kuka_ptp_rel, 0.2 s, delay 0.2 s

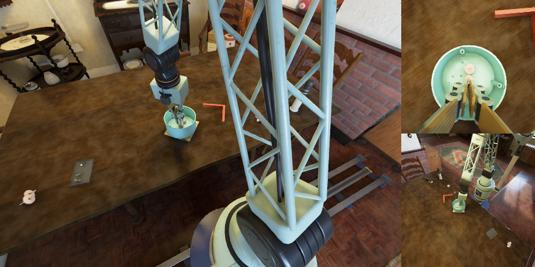R joints -9 26 133 -18 18 -110, 589 58 85, 9 -8 -99, -70 -72 0, 3. Torso joints 7. Base. Camera 48 179 670, 56 -25 -79, -41 -91 0

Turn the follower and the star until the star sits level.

PTP_REL {A1 0.86, A2 0.16, A3 -0.71, A4 4.16, A5 0.98, A6 -2.08}
GRIP(0.0)
